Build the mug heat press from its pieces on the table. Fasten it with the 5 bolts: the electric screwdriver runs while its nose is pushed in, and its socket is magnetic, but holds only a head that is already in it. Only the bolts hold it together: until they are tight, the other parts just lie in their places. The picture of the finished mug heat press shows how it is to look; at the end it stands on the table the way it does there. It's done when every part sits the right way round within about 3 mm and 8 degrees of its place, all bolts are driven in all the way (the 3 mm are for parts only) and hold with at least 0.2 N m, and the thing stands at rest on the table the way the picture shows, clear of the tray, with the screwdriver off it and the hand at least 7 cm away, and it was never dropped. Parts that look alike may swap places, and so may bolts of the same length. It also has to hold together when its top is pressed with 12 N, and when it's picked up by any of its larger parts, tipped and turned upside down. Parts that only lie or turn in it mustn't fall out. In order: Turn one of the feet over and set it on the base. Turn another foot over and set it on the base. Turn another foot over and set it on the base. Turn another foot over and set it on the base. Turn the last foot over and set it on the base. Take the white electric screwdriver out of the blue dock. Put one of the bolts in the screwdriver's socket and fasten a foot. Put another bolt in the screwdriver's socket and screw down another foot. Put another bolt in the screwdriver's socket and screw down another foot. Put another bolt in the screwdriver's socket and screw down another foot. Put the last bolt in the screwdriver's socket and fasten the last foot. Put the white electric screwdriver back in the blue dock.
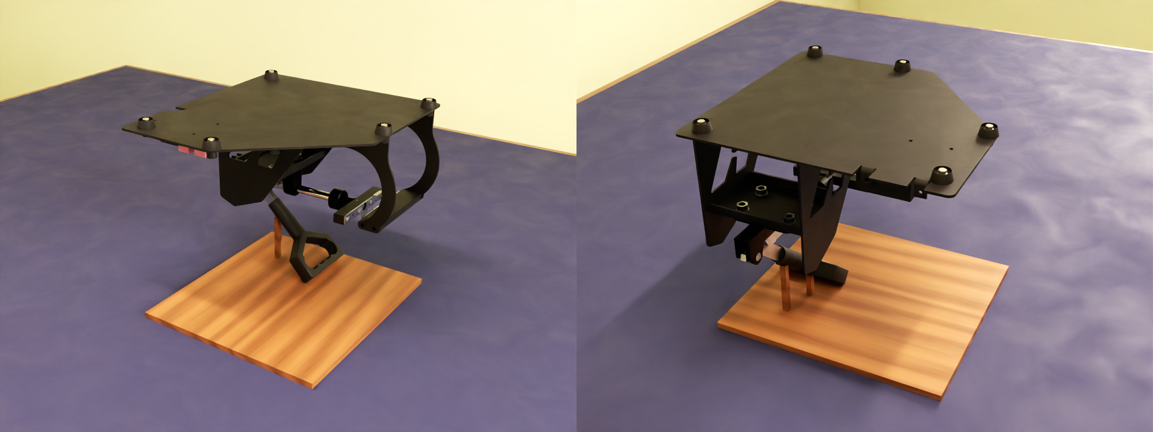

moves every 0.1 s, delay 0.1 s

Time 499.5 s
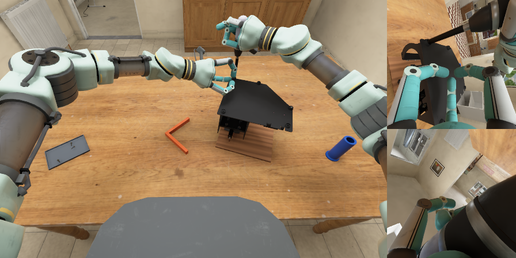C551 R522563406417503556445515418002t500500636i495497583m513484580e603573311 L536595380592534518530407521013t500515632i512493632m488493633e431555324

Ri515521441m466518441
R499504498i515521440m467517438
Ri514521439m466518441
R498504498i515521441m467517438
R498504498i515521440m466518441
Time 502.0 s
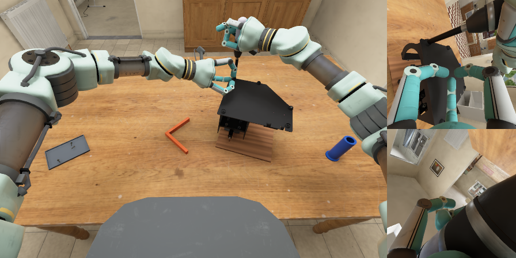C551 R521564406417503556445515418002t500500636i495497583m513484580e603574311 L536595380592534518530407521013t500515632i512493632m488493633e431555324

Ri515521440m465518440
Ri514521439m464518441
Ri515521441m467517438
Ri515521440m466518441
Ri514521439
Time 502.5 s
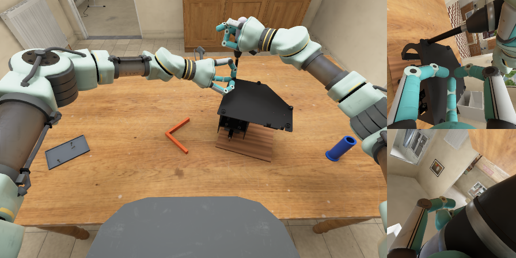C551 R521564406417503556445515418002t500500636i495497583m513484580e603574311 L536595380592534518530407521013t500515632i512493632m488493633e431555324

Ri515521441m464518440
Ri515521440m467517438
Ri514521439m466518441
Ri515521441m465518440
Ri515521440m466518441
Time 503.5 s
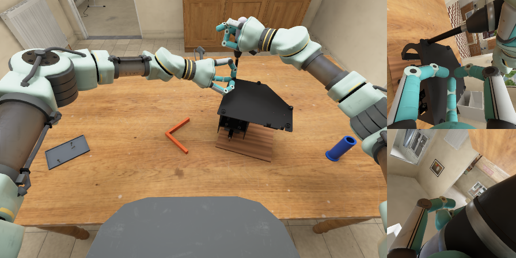C551 R521564406417503556445515418002t500500636i495497583m513484580e603574311 L536595380592534518530407521013t500515632i512493632m488493633e431555324

Ri515521440m466518441
Ri514521439
Ri515521441
Ri515521440m465518440
Ri514521439m464518441
Ri515521441m467517438
Ri515521440m466518441
Ri514521439
Ri515521441m464518440
Ri515521440m467517438
Ri514521439m466518441
Ri515521441m465518440
Ri515521440m466518441
Ri514521439m467517438
Ri515521441m466519441
Ri515521440
Ri514521439m466518441
Ri515521441m467517438
Ri515521440m466518441
Ri514521439
Ri515521441
Ri515521440m465518440
Ri514521439m464518441
Ri515521441m467517438
Ri515521440m466518441
Ri514521439
Ri515521441m464518440
Ri515521440m467517438
Ri514521439m466518441
Ri515521441m465518440
Ri515521440m466518441
Ri514521439m467517438
Ri515521441m466519441
Ri515521440
Ri514521439m466518441
Ri515521441m467517438
Ri515521440m466518441
Ri514521439
Ri515521441
Ri515521440m465518440
Ri514521439m464518441
Ri515521441m467517438
Ri515521440m466518441
Ri514521439
Ri515521441m464518440
Ri515521440m467517438
Ri514521439m466518441
Ri515521441m465518440
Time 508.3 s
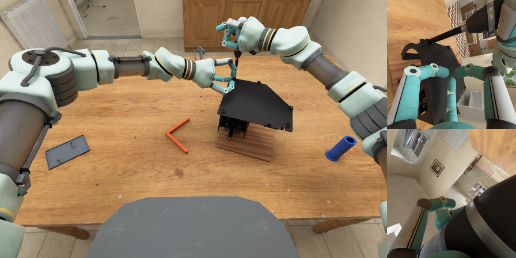C551 R521564406417503556445515418002t500500636i495497583m513484580e603574311 L536595380592534518530407521013t500515632i512493632m488493633e431555324

Ri515521440m466518441
Ri514521439m467517438
Ri515521441m466519441
Ri515521440
Ri514521439m466518441
Ri515521441m467517438
Ri515521440m466518441
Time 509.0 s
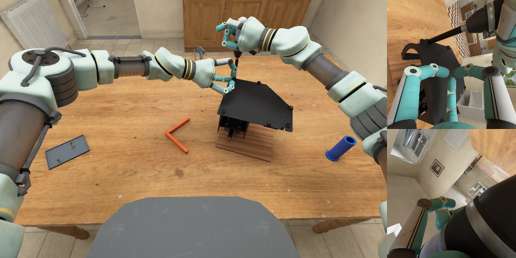C551 R521564406417503556445515418002t500500636i495497583m513484580e603574311 L536595380592534518530407521013t500515632i512493632m488493633e431555324

Ri514521439
Ri515521441
Ri515521440m465518440
Ri514521439m464518441
Ri515521441m467517438
Ri515521440m466518441
Ri514521439
Ri515521441m464518440 L498498499
R499503498i515521440m467517438 L497498498
R499501498i514521439m466518441 L493497498
R499499498i515521441m465518440 L490496497
R499496498i515521440m466518441 L483496496
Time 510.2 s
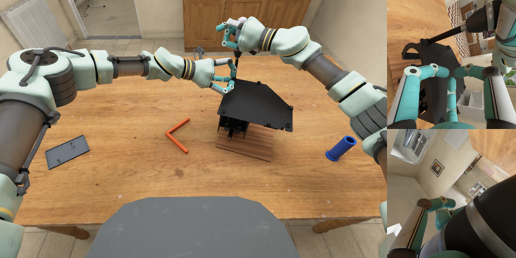C551 R521564406417503556445515418002t500500636i495497583m513484580e603574311 L535595379592534517530407521013t500515632i512493632m488493633e430555323

R499493498i514521439m467517438 L474497494499500502500
R497489495i515521441m466519441 L464500492498500503500
R495485491501499502500i515521440 L456504491497499505500
R492479484501498502500i513521439m466518441 L449509489497499507500
R488475476500496501500i515521441m466517438 L442514486496499510500
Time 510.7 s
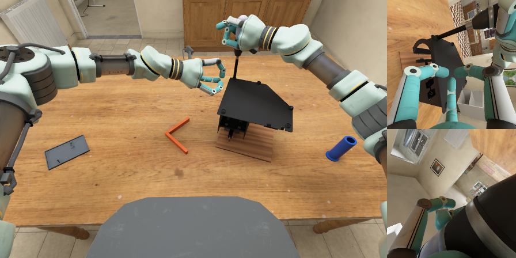C551 R522560408417502556445514418002t500500636i495497583m513484580e603571312 L525593380591537517533408522013t500515632i512493632m488493633e421549323

R484475467500494500500i515521440m466518441 L437517485495499511500
R481475458500492500500i513521439 L435519487494498513500e472479486
R477475451500490499500i515521441 L435521489493498514500
R474476447500487499500i515521440m465518440 L434521490493498515500
R471477444500485499500i513521439m466518441 L433522489492497516500
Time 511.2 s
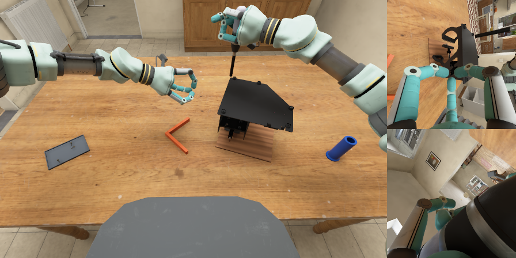C551 R515553392413500549452514414002t500500636i495497583m513484580e609568308 L499603373584552517546416529013t500515632i512493632m488493633e407543314

R470478442500484499500i515521441m465518440 L433521489492497516500
R469478441500483499500i515521440m466518441 L433521489492497517500e482489487
R470477441500483499500i513521439m465518440 L432520488493496518500e479496486
R470478441500483499500i515521441m466518441 L432520487493496518500e478500485
R470478440500483500500i515521440m465518440 L432520487493496519500e478503485
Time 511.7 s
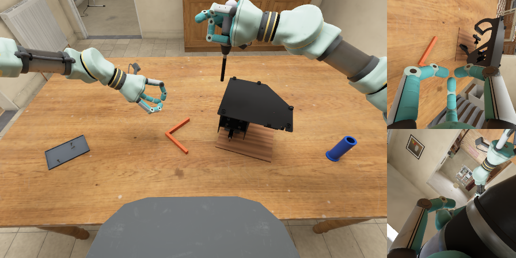C551 R503544369404501529471514405002t500500636i495497583m513484580e611563307 L472612369570571513561432540013t500515632i512493632m488493633e397537308

R470479439500484500500i513521439m466518441 L433519487493496519500e480506486
R470480439500485500500i515521441m465518440 L434518488493495519500e482508487
R471481441501486499500i515521440m466518441 L435519488493495519500e483511487
R472481444501488499500i513521439m465518440 L436519489494495519500e484514488
R476481452501491499500i515521441m466518441 L437518489494495518500e485516489
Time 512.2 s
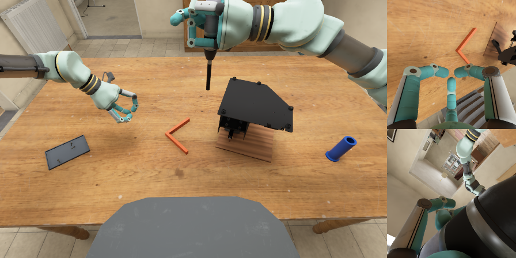C551 R491537344400500508492514401002t500500636i495497583m513484580e609559309 L444622364548587509573454550013t500515632i512493632m488493633e388539301

R482486464500494499500i515521440m465518440 L438517487495495518500e485516488
R489490477500496499500i513521439m466518441 L437517486495495517500e486516488
Ri515521441m465518440 L437519486496495517500e488515489
R499496494i515521440m466518441 L437520488496495516500
Ri513521439m465518440 L437522488496495516500e492515493
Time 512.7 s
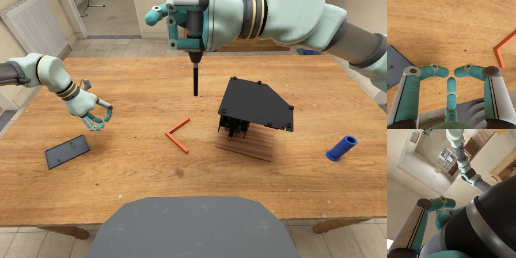C551 R479528332400501499501515401002t500500636i495497583m513484580e603549313 L413626361526597505578476558013t500515632i512493632m488493633e377541296

Ri515521441m466518441 L435521488497496514500
Ri515521440m465518440 L434523486497496513500
Ri513521439m466518441 L435525486498497512500e493520493
Ri515521441m465518440 L442527489498497510500
Ri515521440m466518441 L455527492499498507500
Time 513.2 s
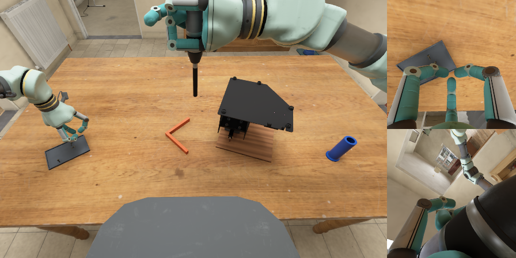C551 R483531330400501499502515401002t500500636i495497583m513484580e607552311 L390640354506600501577494563013t500515632i512493632m488493633e376550290

Ri513521439m465518440 L473522495
Ri515521441m466518441 L488516497
Ri515521440m465518440 L497509498500500501500
Ri513521439m466518441
Ri515521441m465518440
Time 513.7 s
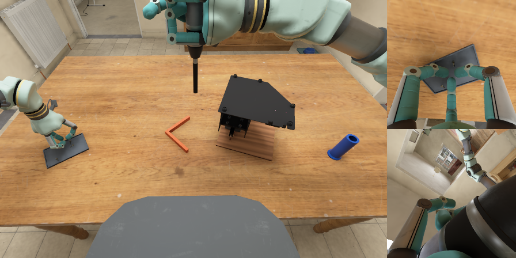C551 R479526331400501498502515401002t500500636i495497583m513484580e603547313 L374643354500600500576500565013t500515632i512493632m488493633e372551291

Ri515521440m466518441
Ri513521439m465518440
Ri515521441m466518441
Ri515521440m465518440
Ri513521439m466518441
Ri515521441m465518440
Ri515521440m466518441
Ri513521439m465518440
Ri515521441m466518441
Ri515521440m465518440
Ri513521439m466518441
Ri515521441m465518440
Ri515521440m466518441
Ri513521439m465518440
Ri515521441m466518441
Ri515521440m465518440
Ri513521439m466518441
Ri515521441m465518440
Ri515521440m466518441
Ri513521439m465518440
Ri515521441m466518441
Ri515521440m465518440
Ri513521439m466518441
Ri515521441m465518440
Ri515521440m466518441
Ri513521439m465518440
Ri515521441m466518441 L502500499
Ri515521440m465518440 L502502499500499500500
Ri513521439m466518441 L502504500
Ri515521441m465518440 L501504501
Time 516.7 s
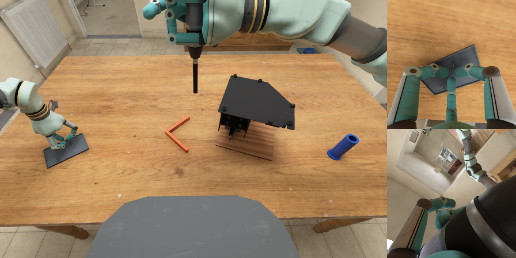C551 R479526331400501498502515401002t500500636i495497583m513484580e603547313 L374644354500600500576500565013t500515632i512493632m488493633e372551291

Ri515521440m466518441 L501504501500499500500
Ri513521439m465518440 L502504501
Ri515521441m466518441 L502505500500498500500
Ri515521440m465518440 L502505500
Ri513521439m466518441 L502505499
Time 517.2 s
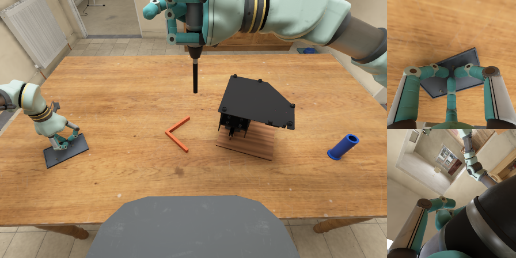C551 R479526331400501498502515401002t500500636i495497583m513484580e603547313 L374647355500600500575500566013t500515632i512493632m488493633e373553292

Ri515521441m465518440 L502504499
Ri515521440m466518441 L502503499
Ri513521439m465518440 L501502498
Ri515521441m466518441 L501501498
Ri515521440m465518440 L500501499
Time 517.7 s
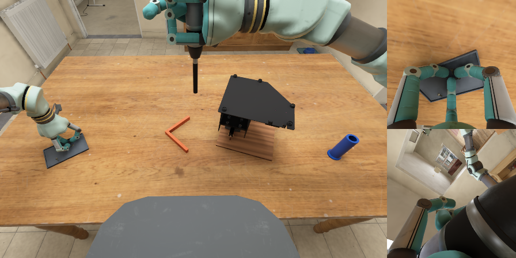C551 R479526331400501498502515401002t500500636i495497583m513484580e603547313 L374649355500600500574500567013t500515632i512493632m488493633e374555293

Ri513521439m466518441
Ri515521441m465518440 L500500499
Ri515521440m466518441 L501500499
Ri513521439m465518440 L501501498
Ri515521441m466518441 L501498499
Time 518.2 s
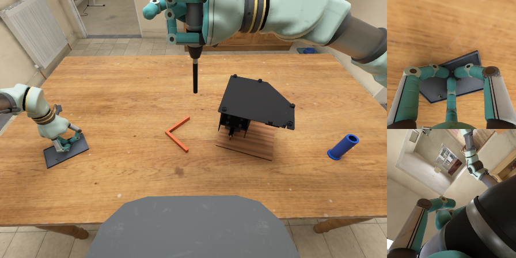C551 R479526331400501498502515401002t500500636i495497583m513484580e603547313 L374650355500600500574500567013t500515632i512493632m488493633e374555293

Ri515521440m465518440 Li501500501
Ri513521439m466518441
Ri515521441m465518440
Ri515521440m466518441 L501498498
Ri513521439m465518440 Li501500501
Ri515521441m466518441
Ri515521440m465518440
Ri513521439m466518441
Ri515521441m465518440
Ri515521440m466518441 Li499500500m501500500
Ri513521439m465518440 L501499499t500498499i496502498m504502498
Ri515521441m466518441 L501500499t500496498i495503497m505503497
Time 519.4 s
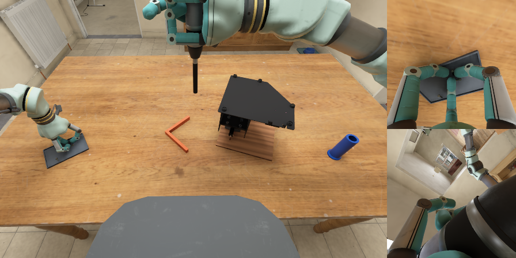C551 R479526331400501498502515401002t500500636i495497583m513484580e602547313 L374650355500600500574500567013t500515632i512493633m488493633e374555293

Ri515521440m465518440 L502500499t500495498i494504496m506504496
Ri513521439m466518441 L502500499t500495498i495503497m505503497
Ri515521441m465518440 Lt500498499i497501499m502501499
Ri515521440m466518441 Lt500499500
Ri513521439m465518440 Lt500498500i497502499m502501500
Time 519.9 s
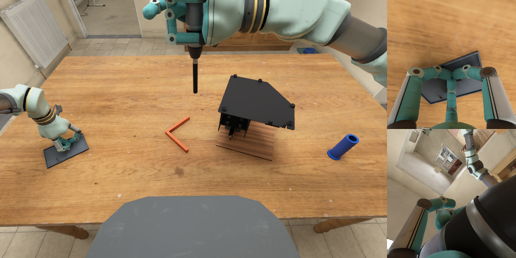C551 R479526331400501498502515401002t500500636i495497583m513484580e603547313 L374650355500600500574500567001t500510630i507496630m493496629e374555293

Ri515521441m466518441 Li496503498m503502499
Ri515521440m465518440 L501500498t500498499i496503497
Ri513521439m466518441 Lt500499500i497502499
Ri515521441m465518440 Li497501499m502501500
Ri515521440m466518441
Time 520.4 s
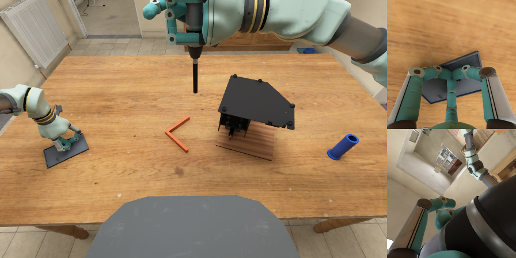C551 R479526331400501498502515401002t500500636i495497583m513484580e602547313 L374650355500600500574500567000t500509631i507496630m494497630e374555293

Ri513521439m465518440 Lt500498499m502501499
Ri515521441m466518441
Ri515521440m465518440
Ri513521439m466518441 Li497502498
Ri515521441m465518440 L502499498
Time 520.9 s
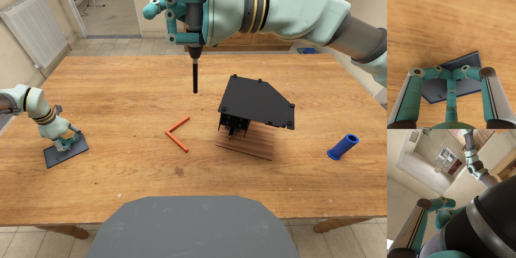C551 R479526332400501498502515401002t500500636i495497583m513484580e602547313 L374650355500600500574500567000t500509631i507496631m494497631e374555293

Ri515521440m466518441
Ri513521439m465518440 L501498499
Ri515521441m466518441
Ri515521440m465518440 L501497499
Ri513521439m466518441
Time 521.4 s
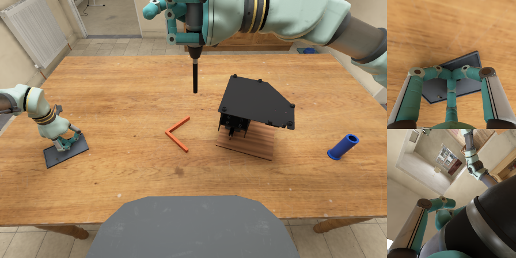C551 R479526331400501498502515401002t500500636i495497583m513484580e602547313 L374650355500600500574500567000t500509631i507496631m494497631e374555293

Ri515521441m465518440
Ri515521440m466518441 L501496498
Ri513521439m465518440
Ri515521441m466518441 L501496499
Ri515521440m465518440
Ri513521439m466518441
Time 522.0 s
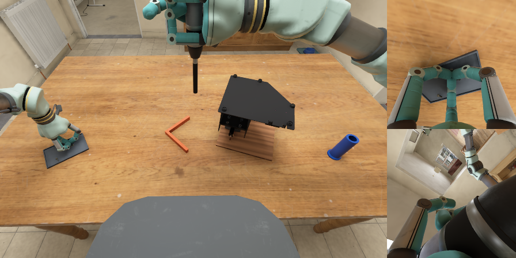C551 R479526331400501498502515401002t500500636i495497583m513484580e603547313 L374650355500600500574500567000t500509631i507496631m494497631e374555293

Ri515521441m465518440
Ri515521440m466518441
Ri513521439m465518440
Ri515521441m466518441
Ri515521440m465518440
Ri513521439m466518441
Ri515521441m465518440
Ri515521440m466518441
Ri513521439m465518440
Ri515521441m466518441
Ri515521440m465518440
Ri513521439m466518441
Ri515521441m465518440 L500497498
Ri515521440m466518441 L500496498
Ri513521439m465518440 L500493499
Ri515521441m466518441 L502490499
Ri515521440m465518440 L506484498501501501500
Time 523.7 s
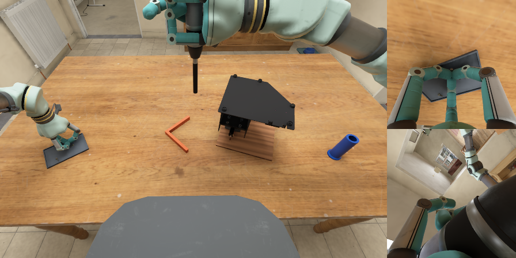C551 R479526331400501498502515401002t500500636i495497583m513484580e603547313 L374649355500600500574500567000t500509631i507496631m494497631e374555293

Ri513521439m466518441 L512478496502503501500
Ri515521441m465518440 L521473494503506501500e492488490
Ri515521440m466518441 L529470492504509501500
Ri513521439m465518440 L538467491506513501500
Ri515521441m466518441 L546464491508517500500
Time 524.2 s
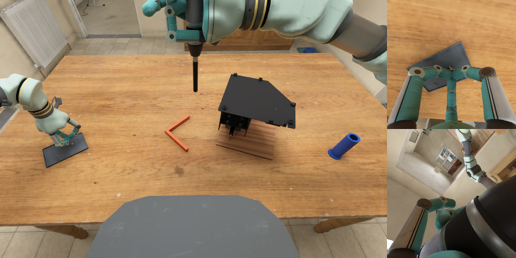C551 R481526330400501499501515401002t500500636i495497583m513484580e603547310 L382640352499600503579498561000t500509631i507496631m494497631e372549288

Ri515521440m465518440 L552462490510521500500
Ri513521439m466518441 L556461488511524499500
Ri515521441m465518440 L559461487510526496500
Ri515521440m466518441 L560463486508528492500
Ri513521439m465518440 L559463486506530485500
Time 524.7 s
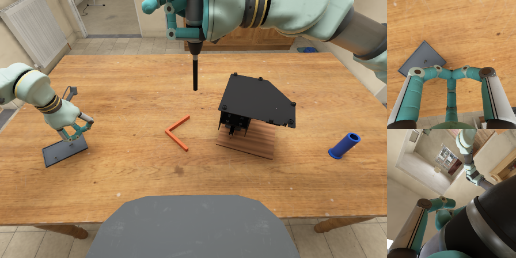C551 R480525330400501499501515401002t500500636i495497583m513484580e603547311 L403624349504598517594490533000t500509631i507496631m494497631e368542282

Ri515521441m466518441 L558462487504532478500
Ri515521440m465518440 L558461488504533472500
Ri513521439m466518441 L560462488506534468500
Ri515521441m465518440 L560462488509533466500e497513498
Ri515521440m466518441 L560461488512532465500
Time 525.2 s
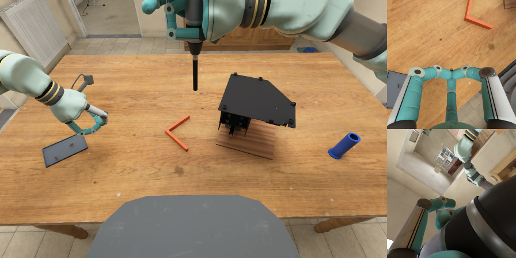C551 R480525330400501499501515401002t500500636i495497583m513484580e603547311 L428609343543589513590458488000t500509631i507496631m494497631e365542278

Ri513521439m465518440 L559461489516530465500
Ri515521441m466518441 L559463491519528465500
Ri515521440m465518440 L558465490522525466500
Ri513521439m466518441 L558465489523521467500
R502498498i515521441m465518440 L558466488524517469500
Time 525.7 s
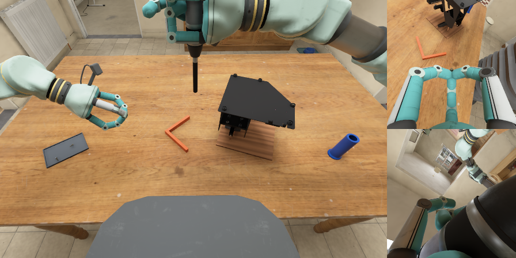C551 R480526330400501499501515401002t500500636i495497583m513484580e603548311 L454595339582557505549433444000t500509631i507496631m494497631e365551278

R503498497i515521440m466518441 L559468489524514470500e512532515
R502500496i513521439m465518440 L559470490522510473500
R500502497i515521441m466518441 L559473490520507476500
R498505499i515521440m465518440 L556479491516504481500
R497505500i513521439m466518441 L552485492513502486500
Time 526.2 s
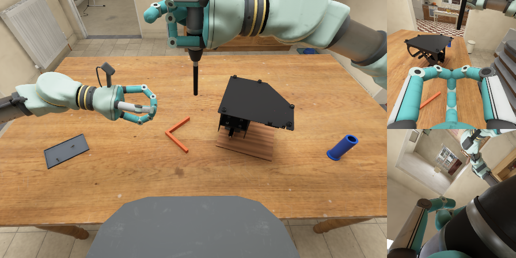C551 R480527331400501498502515401002t500500636i495497583m514484580e603548313 L477582336598521501513443419000t500509631i507496631m494497631e369563285

R496505499i515521441m465518440 L545490495508501491500
R495505499i515521440m466518441 L539495496505500495500
R495505498i513521439m465518440 L530497497
R496504498i515521441m466518441 L522499498
R497503498i515521440m465518440 L514499499
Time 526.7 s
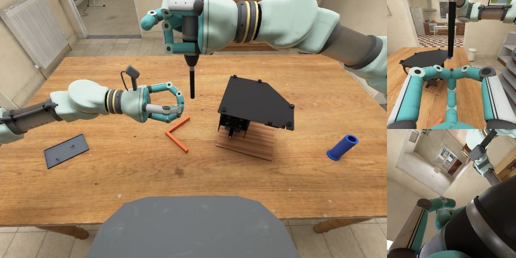C551 R477530331400501498502515401002t500500636i495497583m513484580e601549313 L493579335599510501506450413000t500509631i507496631m494497631e377571293

R498502499i513521439m466518441 L509499499e506499509
R499501499i515521441m465518440 L506499499
Ri515521440m466518441 L503499499
Ri513521439m465518440
Ri515521441m466518441
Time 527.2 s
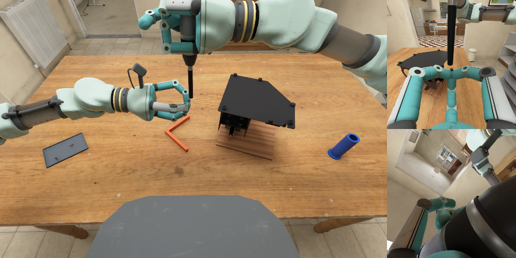C551 R478531330400501499501515401002t500500636i495497583m513484580e602550311 L497579333599510501506450413000t500509631i507496631m494497631e380571295

Ri515521440m465518440
Ri513521439m466518441
Ri515521441m465518440
Ri515521440m466518441
Ri513521439m465518440
Ri515521441m466518441
Ri515521440m465518440
Ri513521439m466518441
Ri515521441m465518440
Ri515521440m466518441
Ri513521439m465518440
Ri515521441m466518441
Ri515521440m465518440
Ri513521439m466518441
Ri515521441m465518440
Ri515521440m466518441
Ri513521439m465518440
Ri515521441m466518441
Ri515521440m465518440
Ri513521439m466518441
Ri515521441m465518440
Ri515521440m466518441
Ri513521439m465518440
Ri515521441m466518441
Ri515521440m465518440
Ri513521439m466518441
Ri515521441m465518440
Ri515521440m466518441
Ri513521439m465518440
Ri515521441m466518441
Ri515521440m465518440
R499499498i513521439m466518441
R498500497i515521441m465518440
R497501497i515521440m466518441
R497500497i513521439m465518440
R497500497i515521441m466518441
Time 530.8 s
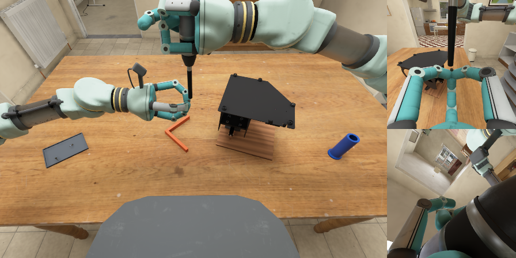C551 R477531330400501499501515401002t500500636i495497583m514484580e601549312 L497579333599510501506450413000t500509631i507496631m494497631e379570295

R498500497i515521440m465518440
Ri513521439m466518441
Ri515521441m465518440
Ri515521440m466518441
Ri513521439m465518440
Ri515521441m466518441
Ri515521440m465518440
Ri513521439m466518441
Ri515521441m465518440
Ri515521440m466518441
Ri513521439m465518440
Ri515521441m466518441
Ri515521440m465518440
Ri513521439m466518441
Ri515521441m465518440
Ri515521440m466518441
Ri513521439m465518440
Ri515521441m466518441
Ri515521440m465518440
Ri513521439m466518441
Ri515521441m465518440
Ri515521440m466518441
Ri513521439m465518440
Ri515521441m466518441
Ri515521440m465518440
Ri513521439m466518441
Ri515521441m465518440
Ri515521440m466518441
Ri513521439m465518440
R500499499i515521441m466518441
Ri515521440m465518440
R500500500i513521439m466518441
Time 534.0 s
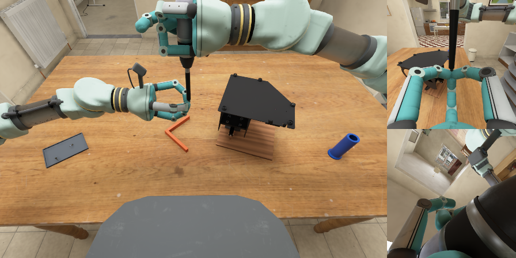C551 R476532329400501499501515401002t500500636i495497583m514484580e601549312 L497579333599510501506450413000t500509631i507496631m494497631e380570295

R500500499i515521441m465518440
R501501499i515521440m466518441
R501501498i513521439m465518440
R500502498i515521441m466518441
R499503498i515521440m465518440 Lt500498499i496502498m503502498
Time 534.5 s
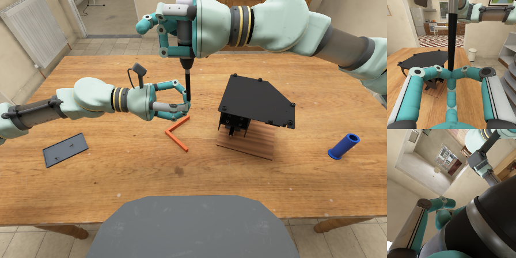C551 R476532330400501499501515401002t500500636i495497583m513484580e601550312 L497579333599510501506450413000t500509631i507496631m494497631e380570295

R499503498i513521439m466518441 Lt500497499m504502498
R498503498i515521441m465518440 Lt500497498i495503497m505503497
R498503498i515521440m466518441 Lt500496498i494504496m506503496
Ri513521439m465518440
R499503497i515521441m466518441
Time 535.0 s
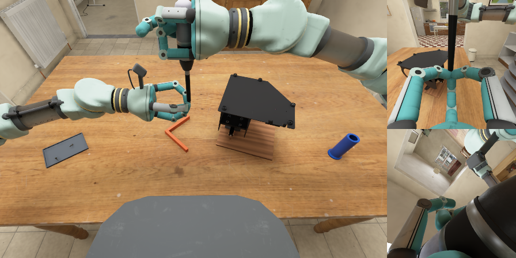C551 R476533330400502499501515401002t500500636i495497583m513484580e601550312 L497579333599510501506450413000t500508631i506496632m493496631e380571295

Ri515521440m465518440 Lm507504496
R499503497i513521439m466518441
R499503497i515521441m465518440
Ri515521440m466518441
R500503497i513521439m465518440
